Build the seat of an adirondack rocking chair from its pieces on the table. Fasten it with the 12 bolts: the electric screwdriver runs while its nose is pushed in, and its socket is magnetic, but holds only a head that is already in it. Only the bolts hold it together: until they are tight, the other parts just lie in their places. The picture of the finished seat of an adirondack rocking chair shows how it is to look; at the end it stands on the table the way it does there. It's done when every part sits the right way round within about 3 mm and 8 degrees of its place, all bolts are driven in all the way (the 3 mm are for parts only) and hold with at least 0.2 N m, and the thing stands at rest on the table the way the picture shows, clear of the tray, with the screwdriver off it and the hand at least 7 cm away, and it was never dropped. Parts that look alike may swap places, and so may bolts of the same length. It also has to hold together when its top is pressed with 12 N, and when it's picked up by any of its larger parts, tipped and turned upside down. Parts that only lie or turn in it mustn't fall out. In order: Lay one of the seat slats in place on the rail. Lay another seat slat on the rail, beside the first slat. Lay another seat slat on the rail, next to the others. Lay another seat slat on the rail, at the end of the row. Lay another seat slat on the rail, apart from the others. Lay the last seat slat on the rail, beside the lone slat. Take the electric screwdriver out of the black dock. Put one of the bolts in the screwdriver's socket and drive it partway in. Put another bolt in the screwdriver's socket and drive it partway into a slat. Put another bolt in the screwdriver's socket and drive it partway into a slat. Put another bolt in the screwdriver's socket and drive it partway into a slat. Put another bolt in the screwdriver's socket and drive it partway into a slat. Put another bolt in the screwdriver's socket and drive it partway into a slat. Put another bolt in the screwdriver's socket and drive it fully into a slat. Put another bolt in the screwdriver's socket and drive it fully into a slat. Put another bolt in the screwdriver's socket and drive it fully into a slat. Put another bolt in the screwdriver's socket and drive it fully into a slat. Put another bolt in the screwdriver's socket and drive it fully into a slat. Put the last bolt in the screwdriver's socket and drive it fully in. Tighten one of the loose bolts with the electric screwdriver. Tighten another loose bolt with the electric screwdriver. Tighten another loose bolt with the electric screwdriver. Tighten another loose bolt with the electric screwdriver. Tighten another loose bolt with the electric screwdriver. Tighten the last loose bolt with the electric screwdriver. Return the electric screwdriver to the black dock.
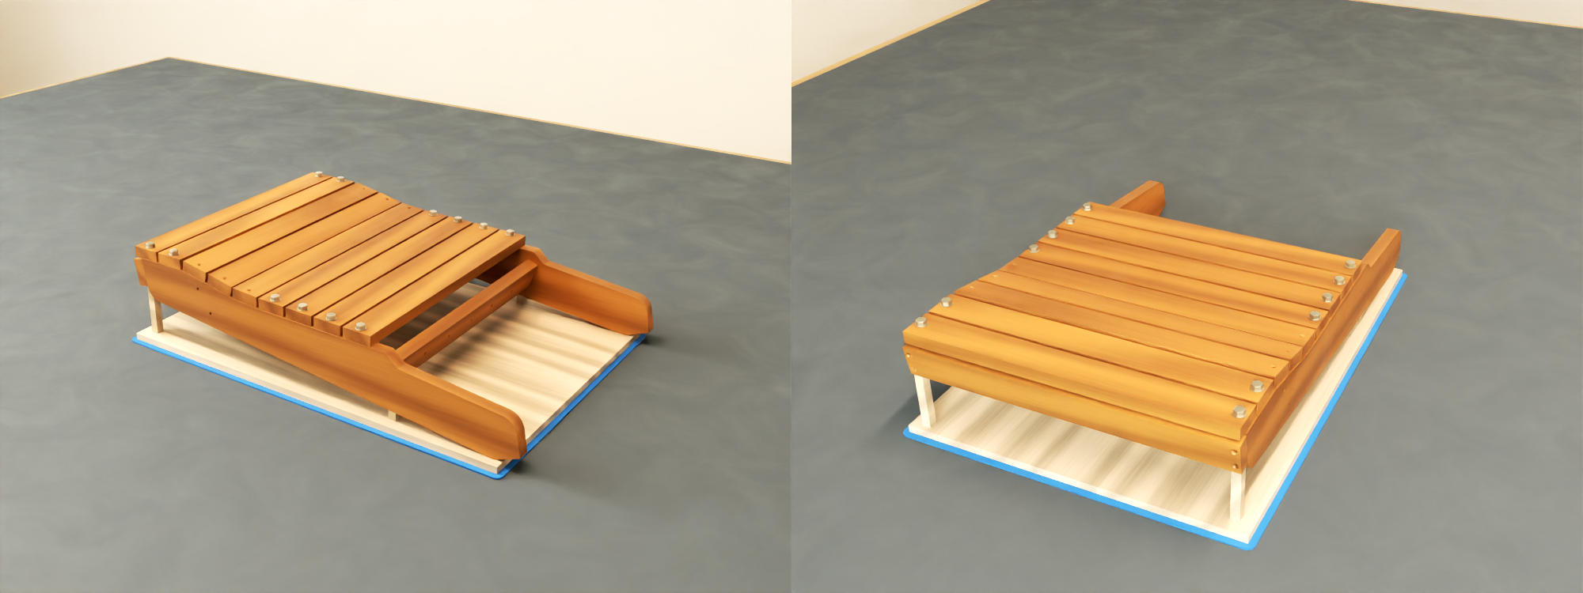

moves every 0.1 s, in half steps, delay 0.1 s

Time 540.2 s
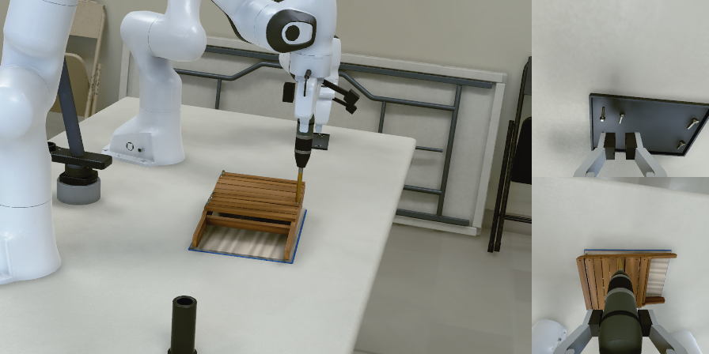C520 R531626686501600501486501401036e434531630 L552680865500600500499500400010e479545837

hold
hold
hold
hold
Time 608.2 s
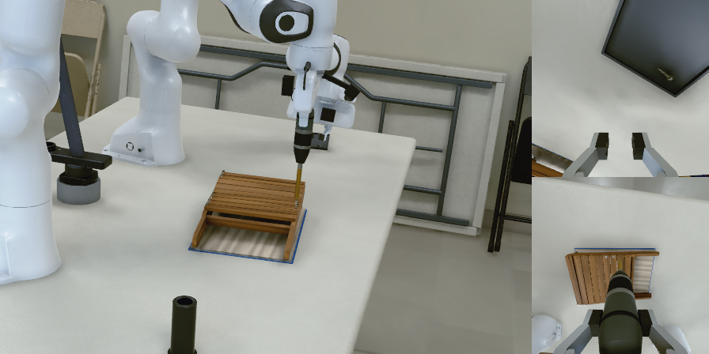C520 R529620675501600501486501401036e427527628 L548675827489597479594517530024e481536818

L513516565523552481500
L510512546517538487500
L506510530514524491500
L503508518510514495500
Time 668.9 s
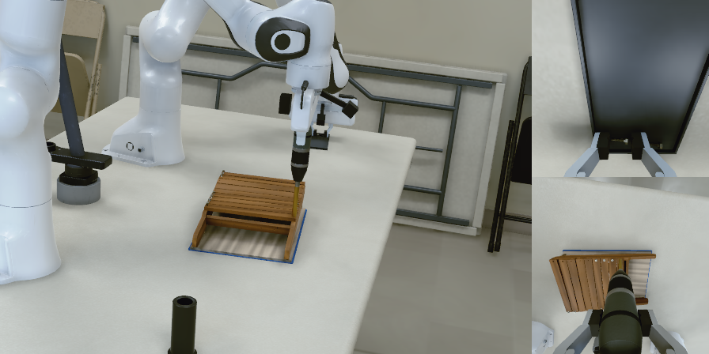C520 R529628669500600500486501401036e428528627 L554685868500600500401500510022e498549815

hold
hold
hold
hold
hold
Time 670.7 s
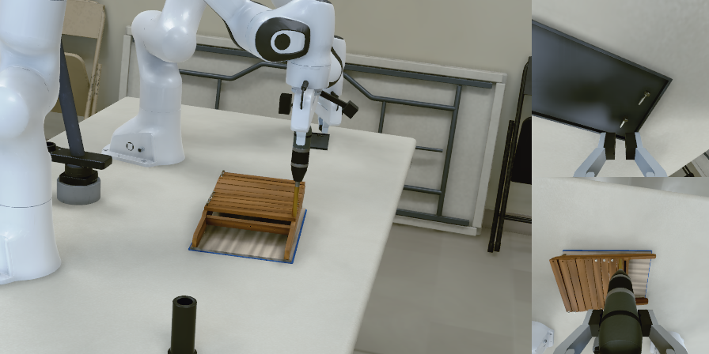C520 R529628669500600501486501401036e428528627 L556681868500600500480500598010e491546824

L500498502498530500500
L502500498498520498500
L500500502500512498500
L500500500500506500500
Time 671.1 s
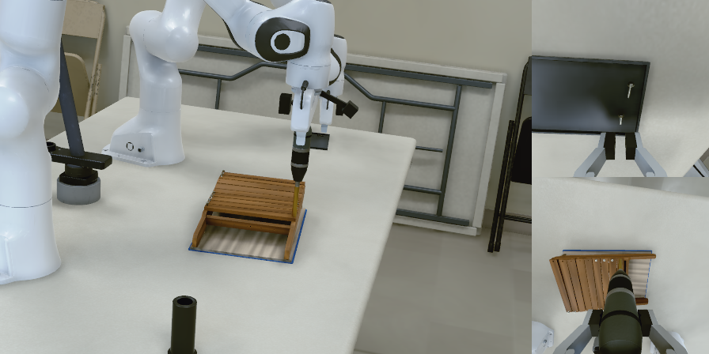C520 R529628669500600501486501401036e428528627 L557681868500600500507500600010e489546826

hold
L500500500500500500500
hold
hold
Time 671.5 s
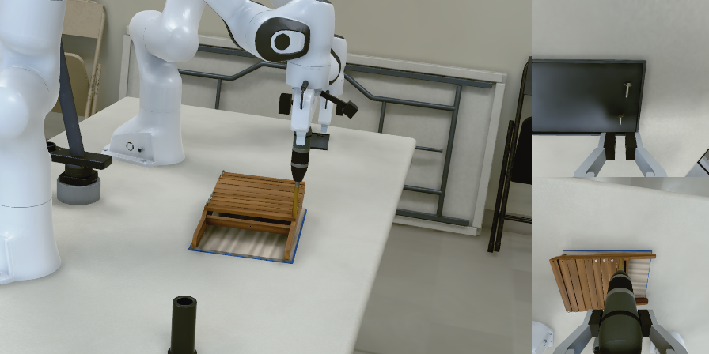C520 R529628669500600501486501401036e428528627 L557681868500600500510500599010e489546827

hold
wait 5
L500506500
L498512500
L498518500
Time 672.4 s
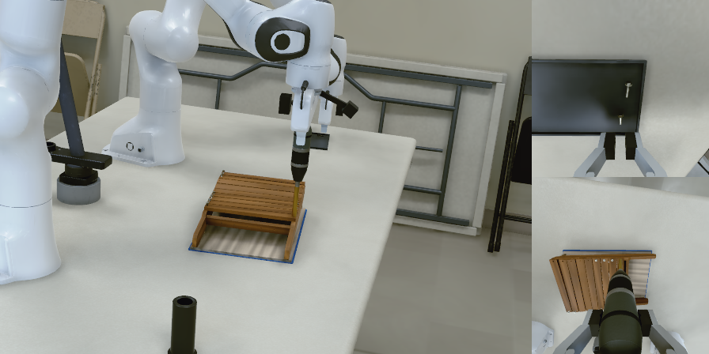C520 R529628669500600501486501401036e428528627 L557681868500600500510500599010e489546827

L498516502
L498512500
L500508500
L500506500
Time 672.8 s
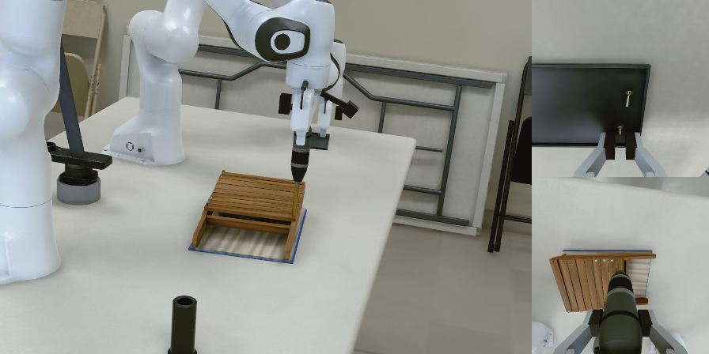C520 R529628669500600501486501401036e428528627 L556684869500600500510500599010e491548828

L500504500
hold
L500500500500500500490
L500500500
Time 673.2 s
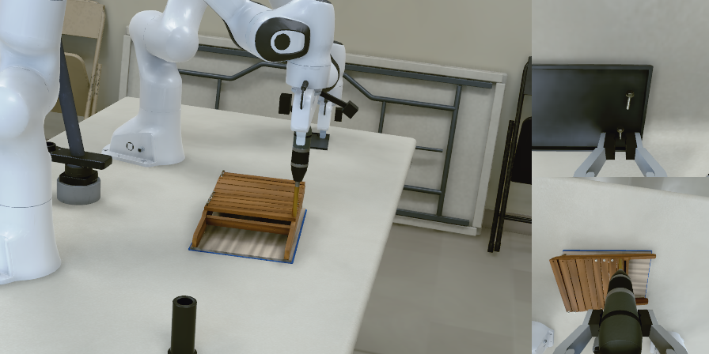C520 R529628669500600501486501401036e428528627 L556685868500600500510500599010e491549828

hold
hold
hold
hold
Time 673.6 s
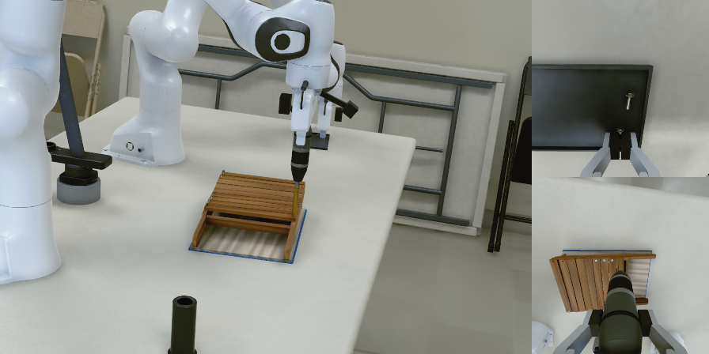C520 R529628669500600501486501401036e428528627 L556685868500600500510500599001e491549828

hold
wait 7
L500494500
L500482500
L499470484496496502500
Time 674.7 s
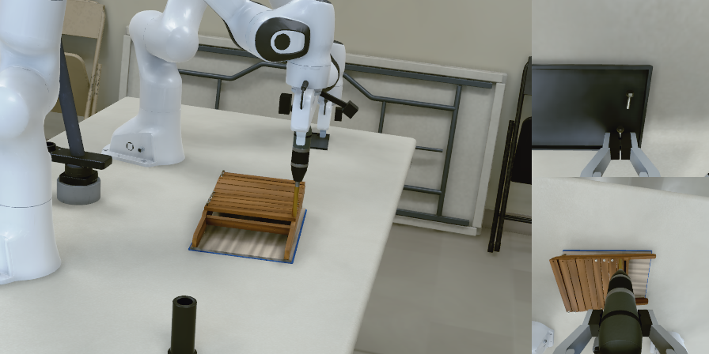C520 R529628669500600501486501401036e428528627 L556684868500600500510500599001e491548828

L494464458488488507500
L486466429481482511500
L481474407473476517500
L477482395471474522500
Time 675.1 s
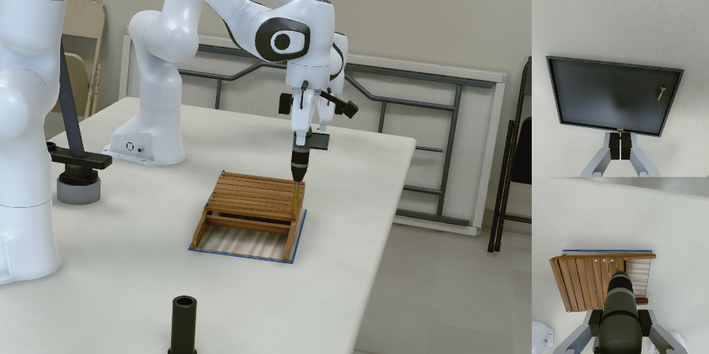C520 R529628669500600501486501401036e428528627 L554677857495599489500511599001e487543824

L476482391471474522500
L478480391471474524500
L480476393471474526500
L478478391471474528500
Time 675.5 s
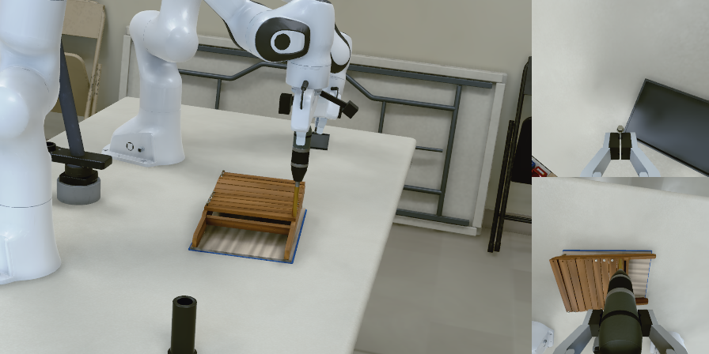C520 R529628669500600501486501401036e428528627 L549673834484593467476529593001e484539819

L476478389471476528500
R500492500 L476480387473478529500
R500482502 L478478389476478531500
R501466516 L480478389476478533500
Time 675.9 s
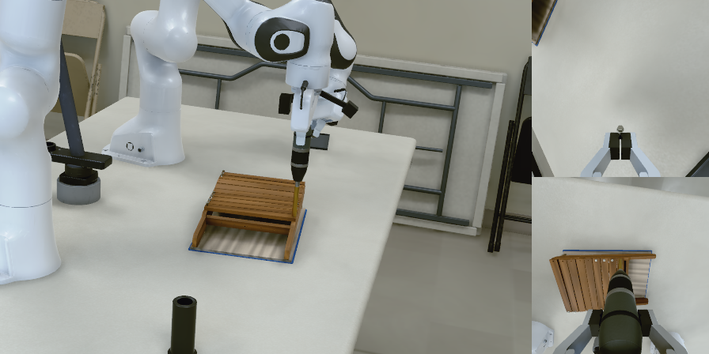C520 R528628669501600501486501401036e428528627 L544669810473580446453538580001e483537815

R500456540 L480478391474478533500
R497458566 L478480391476482533500e510506499
R498464586 L476480391476484535500
R501468598 L476480391476484537500
